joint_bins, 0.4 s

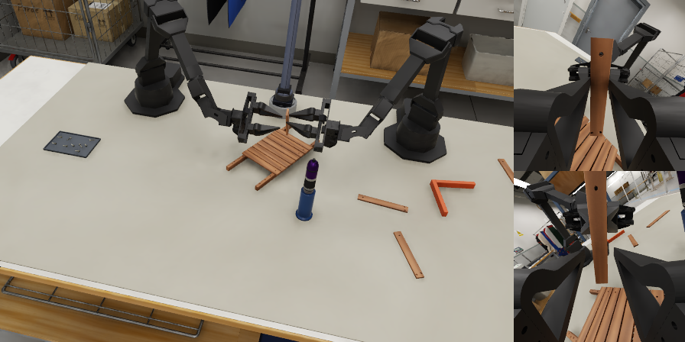R joints 52 22 117 133 59 -121, 287 20 161, 0 100 0, 86 0 -50, 34. L joints 40 11 126 122 64 -115, 304 61 189, 0 -100 0, -87 0 50, 20. Camera 1261 138 887, -72 -12 -69, -21 98 4

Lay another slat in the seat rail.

132 131 121 130 122 130 133 128 128 128 128 128 128 58
